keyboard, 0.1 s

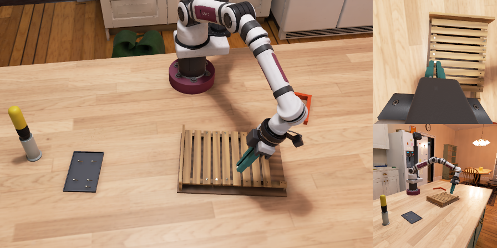R 152 894 664, -40 92 1, 6 1 100, 6. Camera 995, 0 74 68, 100 0 0

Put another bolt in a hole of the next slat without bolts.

> d10 f7 s2 x2
